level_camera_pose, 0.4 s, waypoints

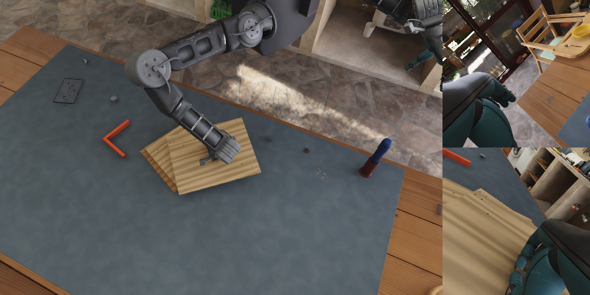R -38 1104 683, -1 100 4, -36 -4 93, 0, tips 19 38 106, 19 57 108, 7 45 63, -10 43 56. L 625 756 744, 0 100 0, -70 0 71, 96, tips 15 12 123, 21 -106 124, 4 -106 125, -13 -107 122. Base. Camera 1172, 0 84 54, 100 0 0
R491776421499600504464496593000t500500500i500500500m500500500r500500500 L656689436500600500430500571096t500500500i500500500m500500500r500500500 B500500500

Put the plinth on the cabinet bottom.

R471775434498600504441496581000t502515491i503485489
